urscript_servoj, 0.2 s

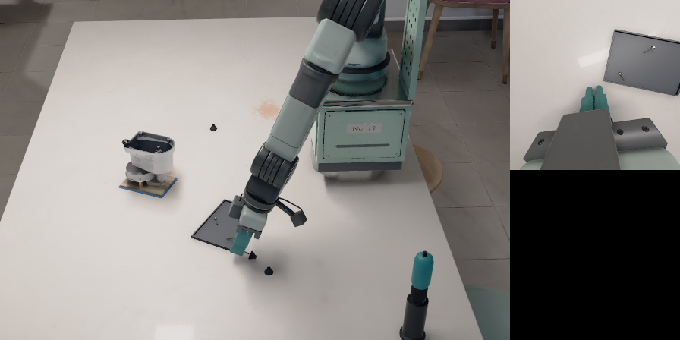R joints -80 60 -23 109 5 9 73, 280 351 31, 33 -5 -94, -14 -99 0, 6. Camera 282 1589 1091, -3 -82 -57, -100 4 -1
servoj([-1.4010, 1.0525, -0.3949, 1.8957, 0.0809, 0.1557, 1.2673])
rq_move(239)

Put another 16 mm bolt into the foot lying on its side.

servoj([-1.4075, 1.0569, -0.3949, 1.8971, 0.0845, 0.1528, 1.2713])
rq_move(255)
